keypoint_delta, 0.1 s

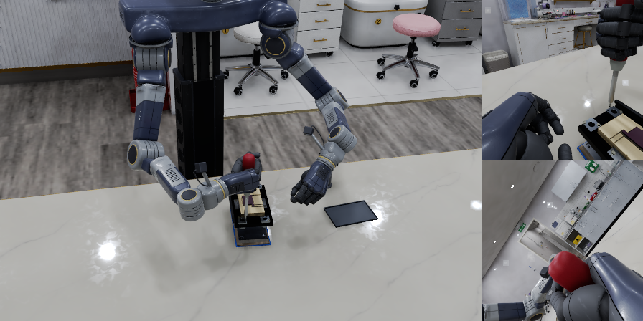R 55 871 1279, 29 -11 95, 95 -7 -30, 0, tips 35 62 103, 20 36 71, 5 36 68, -9 32 63, -22 31 60. L 170 1017 1275, -61 79 -5, 12 16 98, 5, tips 18 -33 107, 18 -62 108, 6 -43 74, -10 -40 66, -21 -39 59. Base. Camera 1149, 1 57 82, 100 -2 0

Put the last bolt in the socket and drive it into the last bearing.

R501503500499502501499502501t499502499i503510485m500509488r499511492l500510488 L482485502534521501523515495t500500500i500500500m500500500r500500500l500500500 B500500500
